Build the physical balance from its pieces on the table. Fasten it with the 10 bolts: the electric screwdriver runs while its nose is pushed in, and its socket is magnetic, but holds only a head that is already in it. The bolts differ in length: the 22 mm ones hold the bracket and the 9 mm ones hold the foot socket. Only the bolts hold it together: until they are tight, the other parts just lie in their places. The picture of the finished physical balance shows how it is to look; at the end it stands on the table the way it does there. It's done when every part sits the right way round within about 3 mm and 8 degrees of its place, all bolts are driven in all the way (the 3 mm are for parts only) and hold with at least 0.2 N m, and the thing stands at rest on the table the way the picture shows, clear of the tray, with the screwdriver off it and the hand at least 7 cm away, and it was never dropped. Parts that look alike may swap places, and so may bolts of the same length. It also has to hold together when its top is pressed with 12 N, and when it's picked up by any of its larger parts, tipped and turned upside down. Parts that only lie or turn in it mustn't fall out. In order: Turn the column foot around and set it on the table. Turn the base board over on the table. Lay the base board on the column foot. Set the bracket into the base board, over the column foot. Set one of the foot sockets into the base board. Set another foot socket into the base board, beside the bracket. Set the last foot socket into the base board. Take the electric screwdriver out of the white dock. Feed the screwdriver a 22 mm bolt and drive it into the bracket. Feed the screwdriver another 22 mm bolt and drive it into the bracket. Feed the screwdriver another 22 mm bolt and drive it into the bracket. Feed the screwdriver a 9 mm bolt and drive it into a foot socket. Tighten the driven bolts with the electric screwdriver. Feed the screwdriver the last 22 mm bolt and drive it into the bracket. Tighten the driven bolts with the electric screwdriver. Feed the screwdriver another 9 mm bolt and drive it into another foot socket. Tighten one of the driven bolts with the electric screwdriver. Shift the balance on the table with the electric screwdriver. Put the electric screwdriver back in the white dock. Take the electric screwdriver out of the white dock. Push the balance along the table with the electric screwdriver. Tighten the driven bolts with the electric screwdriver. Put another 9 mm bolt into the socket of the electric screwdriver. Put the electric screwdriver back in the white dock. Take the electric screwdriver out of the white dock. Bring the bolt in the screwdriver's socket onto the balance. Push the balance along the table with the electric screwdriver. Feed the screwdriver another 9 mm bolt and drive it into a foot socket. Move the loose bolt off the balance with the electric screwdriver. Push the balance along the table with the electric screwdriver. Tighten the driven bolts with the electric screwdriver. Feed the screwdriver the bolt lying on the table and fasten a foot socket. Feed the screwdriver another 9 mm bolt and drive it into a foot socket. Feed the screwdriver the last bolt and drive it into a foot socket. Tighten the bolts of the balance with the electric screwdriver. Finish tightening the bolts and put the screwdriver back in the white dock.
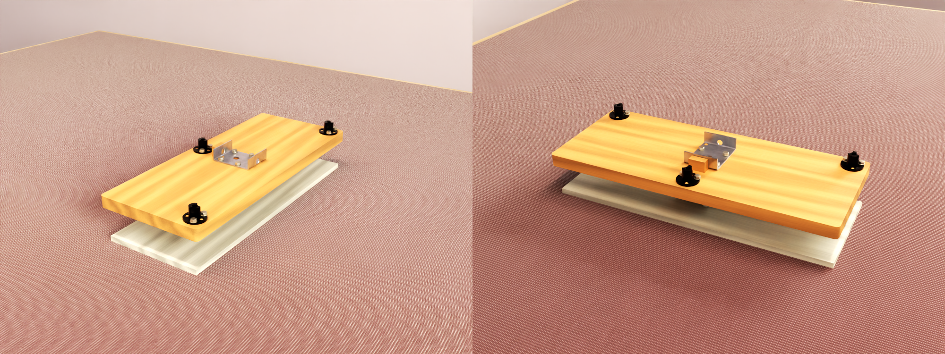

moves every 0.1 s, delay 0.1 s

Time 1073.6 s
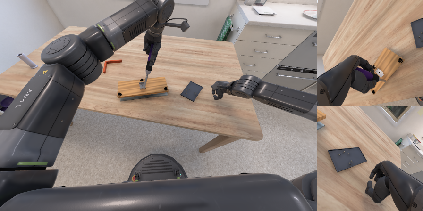C558 R581625347499600500506500600001t517536606i518559608m507544574r490540566l479539560e632558266 L491583367472588460500459409021t515474624i524440625m506436625r489458557l478458551e447544311 E497553

B461489506
B473493504
B487497502
hold
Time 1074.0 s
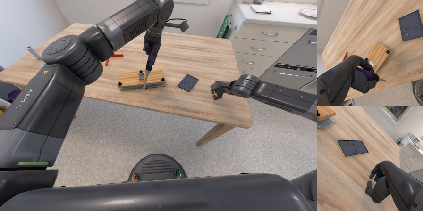C558 R577625344499600501505500600001t517536606i518559608m507544574r490540566l479539560e628557264 L487583363472588461500459409021t515474624i524440625m506436625r489458557l478458551e443543308 E497553

hold
hold
hold
hold
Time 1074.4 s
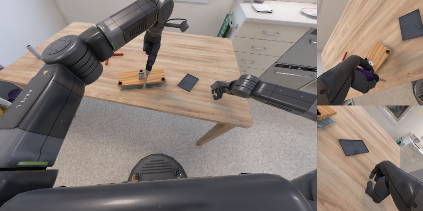C558 R577625344499600500506500600001t517536606i518559608m507544574r490540566l479539560e628557263 L487584364473587460500458409021t515474624i524440625m506436625r489458557l478458551e443543307 E497553

hold
hold
hold
hold
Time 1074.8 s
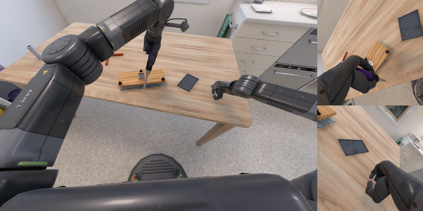C558 R580624345499600500507500600001t517536606i518559608m507544574r490540566l479539560e630557263 L490582365472588461499459409021t515474624i524440625m506436625r489458557l478458551e446543309 E497553

hold
hold
hold
hold
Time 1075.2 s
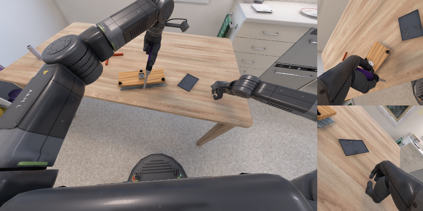C558 R577625344499600500506500600001t517536606i518559608m507544574r490540566l479539560e628557263 L487583364472587460500459409021t515474624i524440625m506436625r489458557l478458551e443543307 E497553

hold
hold
hold
hold
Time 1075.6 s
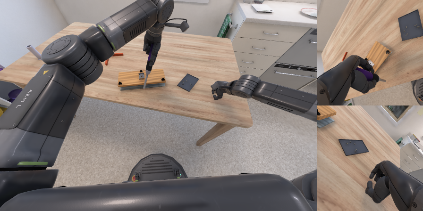C558 R577625344499600500506500600001t517536606i518559608m507544574r490540566l479539560e628557263 L487583364472587460500459409021t515474624i524440625m506436625r489458557l478458551e443543307 E497553

hold
hold
hold
hold
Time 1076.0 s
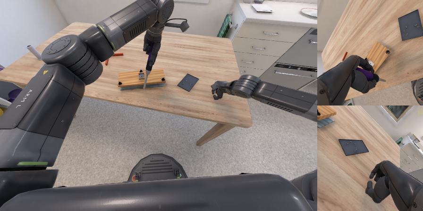C558 R577625344499600500506500600001t517536606i518559608m507544574r490540566l479539560e628557263 L487583364472587460500459409021t515474624i524440625m506436625r489458557l478458551e443543307 E497553

hold
L498497497502500500500
L497496494505500499500
L495494489510499498500
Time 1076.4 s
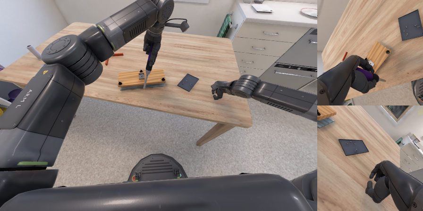C558 R577625344499600500506500600001t517536606i518559608m507544574r490540566l479539560e628557263 L487583364472588461500459409021t515474624i524440625m506436625r489458557l478458551e442543307 E497553

L493493484514498497500
L491492480518498496500
L490492477520499496500
L490493475521499496500
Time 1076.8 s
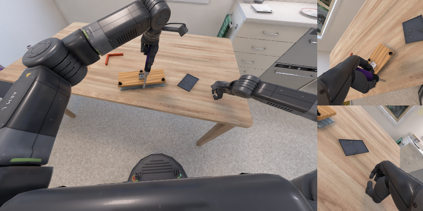C558 R577625344499600500506500600001t517536606i518559608m507544574r490540566l479539560e628557263 L484581358477595481501481402021t515474624i524440625m506436625r489458557l478458551e424546306 E497553

L490496474521498496500
L490500475521498496500
L489502476521498496500e474507491
L490504476522498496500
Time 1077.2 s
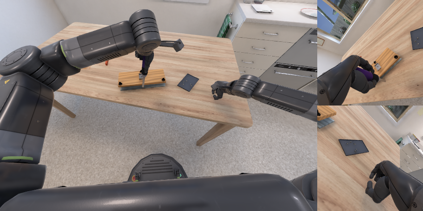C558 R580624344499600500507500600001t517536606i518559608m507544574r490540566l479539560e631556263 L485580352482598507501508400021t515474624i524441625m506436625r489458557l478458551e417548305 E497553

L491506476522498496500t499477493
L492509476521498496500
L492511478521498496500
L493513479521498497500e496516497
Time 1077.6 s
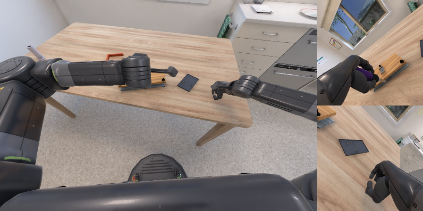C558 R580624345499600500507500600001t517536606i518559608m507544574r490540566l479539560e631557263 L482583344487592537505538408021t515474624i523441625m506436625r489458557l478458551e409553302 E497553

L493515480521498497500
L493516481522498496500i498510496m500510496
L493519482522499496500
L495520485520499496500e501541491
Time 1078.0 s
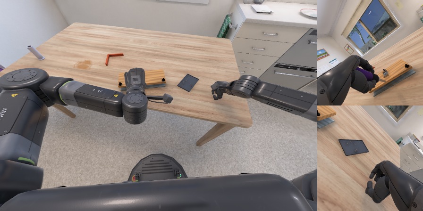C558 R580624345499600500507500600001t517536606i518559608m507544574r490540566l479539560e631557263 L479589337490578562510563423021t515474624i523441625m506436625r489458557l478458551e408561301 E497553

L496520489518499497500e499549486
L496520492515498499500e499545484
L497517496513499500500e500532486
L499515498510500500500t500477493
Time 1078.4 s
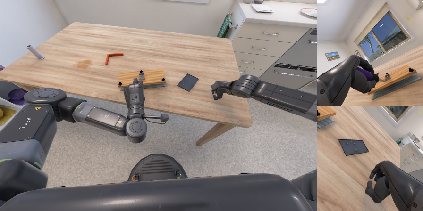C558 R580624345499600500507500600001t517536606i518559608m507544574r490540566l479539560e631556263 L477597333492558581514581443021t514475624i523441625m506436625r489457557l478458551e408580294 E497553

L500514499508500500500e500519491
L500509500506500500500
L499506500t501477493e499512493
hold
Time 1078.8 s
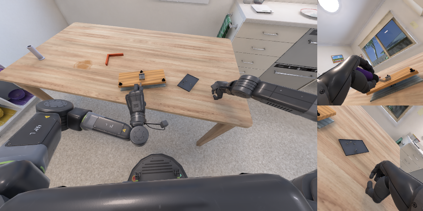C558 R580624345499600500507500600001t517536606i518559608m507544574r490540566l479539560e631557263 L477602333492550586514586451021t514475624i523441625m506436625r489458557l478458551e408585292 E497553

L498500499501500500500
hold
hold
hold
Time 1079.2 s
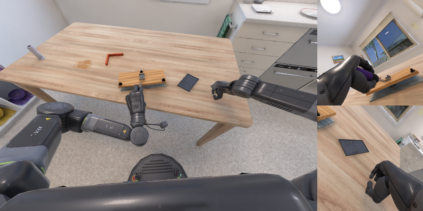C558 R580624345499600500507500600001t517536606i518559608m507544574r490540566l479539560e631557263 L477603333492549587514587452021t514475624i523441625m506436625r489458557l478458551e408587291 E497553

hold
hold
hold
hold
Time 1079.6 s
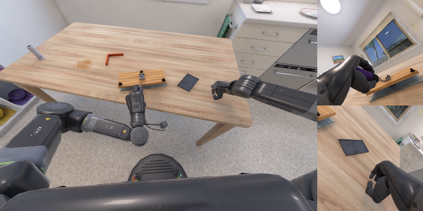C558 R580624345499600500507500600001t517536606i518559608m507544574r490540566l479539560e631557263 L477603333492549587514587452021t514475624i523441625m506436625r489458557l478458551e408587291 E497553

Li499509497
hold
hold
hold
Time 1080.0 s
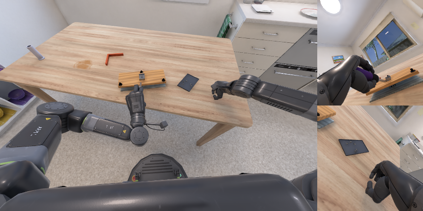C558 R580624345499600500507500600001t517536606i518559608m507544574r490540566l479539560e631557263 L477603333492549587514587452021t515475624i524441625m506436625r489458557l478458551e408587291 E497553

hold
hold
hold
Lt501477493
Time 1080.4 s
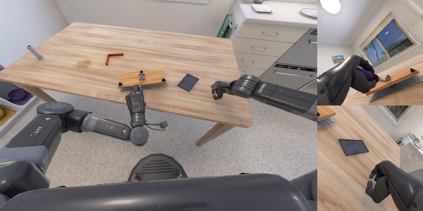C558 R580624345499600500507500600001t517536606i518559608m507544574r490540566l479539560e631557263 L477603333492549587514587452021t515475624i524442625m506436625r489458557l478458551e408587291 E497553

hold
hold
hold
Lt502477493
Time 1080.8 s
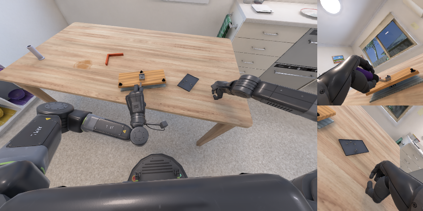C558 R580624345499600500507500600001t517536606i518559608m507544574r490540566l479539560e631557263 L477603333492549587514587452021t515475624i524442625m506436625r489458557l478458551e408587291 E497553

hold
hold
hold
L499499500e499503498
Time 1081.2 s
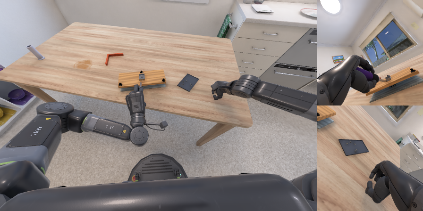C558 R580624345499600500507500600001t517536606i518559608m507544574r490540566l479539560e631557263 L477603333492549587514587452021t515475624i524441625m506436625r489458557l478458551e408587291 E497553

L499500501
L498501502e496506494
L497501503
L497502504e495505494
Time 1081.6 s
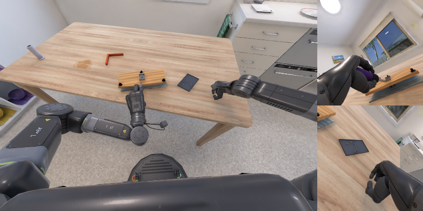C558 R580624345499600500507500600001t517536606i518559608m507544574r490540566l479539560e631556263 L477603334492549587514587452021t515475624i524441625m506436625r489458557l478458551e407588290 E497553

L498501504500501500500
L498502504e497505495
L498501504
L498502504501500500500e498505495
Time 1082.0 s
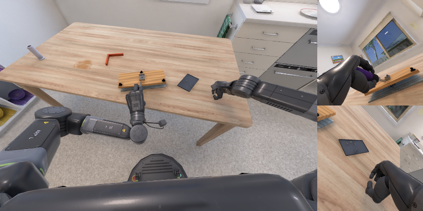C558 R580624345499600500507500600001t517536606i518559608m507544574r490540566l479539560e631557263 L476605336492549587513587452021t515475624i524441625m506436625r489458557l478458551e405590287 E497553

L498501505t502476492
L498501504e498506494
L498499505
L498498505e498506494
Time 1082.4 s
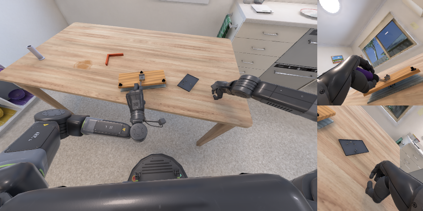C558 R580624345499600500507500600001t517536606i518559608m507544574r490540566l479539560e631557263 L476606338492549587513587453020t515474624i524441625m506436625r489458557l478458551e404592285 E497553

L499498505
L500498504e499505496
L500498504
L499499504
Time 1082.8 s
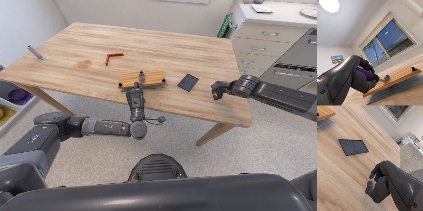C558 R580624345499600500507500600001t517536606i518559608m507544574r490540566l479539560e631557263 L476606341492549587513587453020t516474624i524441625m506436625r489458557l478458551e404593284 E497553

L498499504
L498499505
L499499506
L499499507
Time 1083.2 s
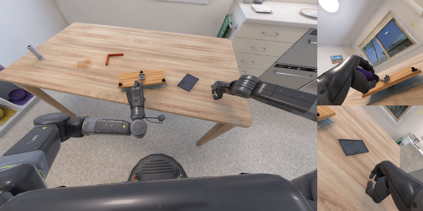C558 R580624345499600500507500600001t517536606i518559608m507544574r490540566l479539560e631557263 L476606342492549587513587452020t516475624i524442625m506436625r489458557l478458551e404593284 E497553

L499498506
L498498506
L498498506
L498499507i498508497
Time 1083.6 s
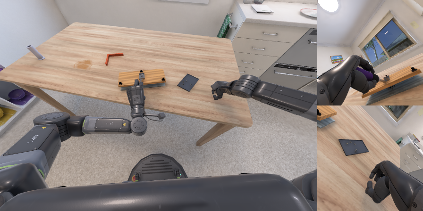C558 R580624345499600500507500600001t517536606i518559608m507544574r490540566l479539560e631557263 L476606345492549587513587452020t516475624i524442625m506436625r489458557l478458551e404593284 E497553

L499499507
L499499507
L499499507
L498499507
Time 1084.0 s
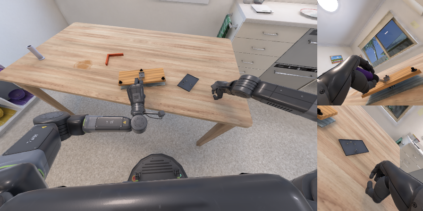C558 R580624345499600500507500600001t517536606i518559608m507544574r490540566l479539560e631557263 L476606347492549587513587452020t516475624i524442625m506436625r489458557l478458551e404593285 E497553

L498498507
L498498506
L498498507t501476492e500495504
L498499507
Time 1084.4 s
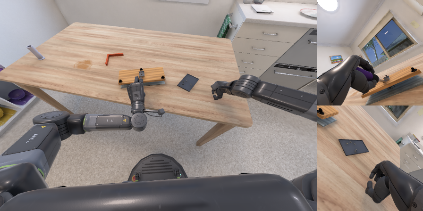C558 R580624345499600500507500600001t517536606i518559608m507544574r490540566l479539560e631557263 L475606350492549587513587452020t516475624i524442625m506436625r489458557l478458551e404592285 E497553

L499499507
L499499507i498507497
L499498507
L498499507
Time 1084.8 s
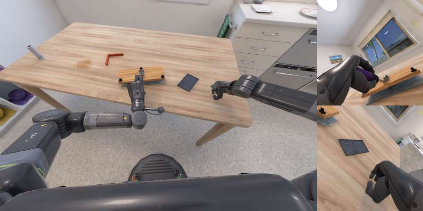C558 R580624345499600500507500600001t517536606i518559608m507544574r490540566l479539560e631557263 L475606352492549587513587452020t516475624i524442625m506436625r489458557l478458551e405591286 E497553

L498499506
L498499506
L498499507
L498499507
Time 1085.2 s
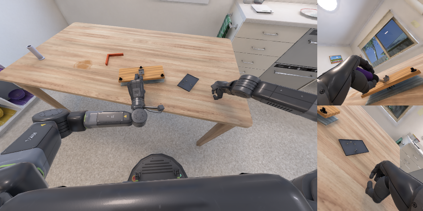C558 R580624345499600500507500600001t517536606i518559608m507544574r490540566l479539560e631557263 L475606355492549587513587452020t516475624i523442624m506436625r489458557l478458551e405591287 E497553

L498499507
L498499506
L498499506
L498499507
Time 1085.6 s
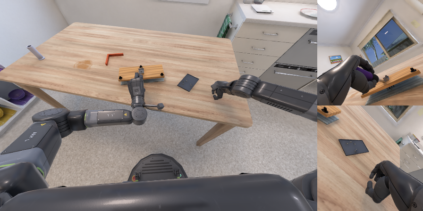C558 R580624345499600500507500600001t517536606i518559608m507544574r490540566l479539560e631557263 L475606357492549587513587452020t516475624i523442624m506436625r489458557l478458551e405590287 E497553

L498498507
L498498507
L499499506
L499499506e501496504
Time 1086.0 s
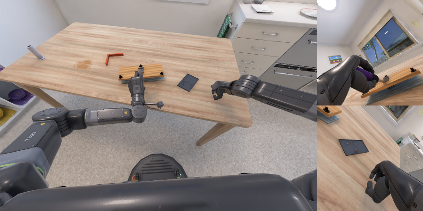C558 R580624345499600500507500600001t517536606i518559608m507544574r490540566l479539560e631557263 L474606360492549587513587452020t516475624i523442624m506436625r489458556l478458551e405590287 E497553

L498499506
L498498506
L498499506t500476492i499506498
L498499507
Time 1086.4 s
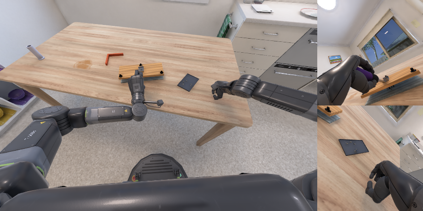C558 R580624345499600500507500600001t517536606i518559608m507544574r490540566l479539560e631557263 L474606362492549587513587452020t516475624i523442624m506436625r489458556l478458551e406589288 E497553

L498499507
L498499506
L498499507
L498499507
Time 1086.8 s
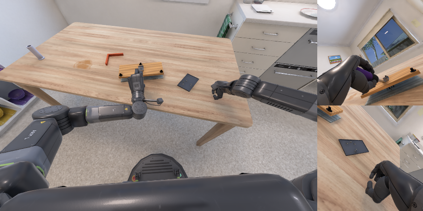C558 R580624345499600500507500600001t517536606i518559608m507544574r490540566l479539560e631557263 L474606364492549587513587452020t516474624i523442624m506436625r489458556l478458551e406589289 E497553

L498499507
L499499506
L499499504
L499499502
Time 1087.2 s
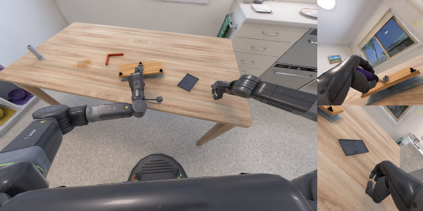C558 R580624345499600500507500600001t517536606i518559608m507544574r490540566l479539560e631557263 L474606367492549587513587452020t516474624i523443624m506436625r489458556l478458551e406588289 E497553

hold
L499498500
Lm500511496
hold
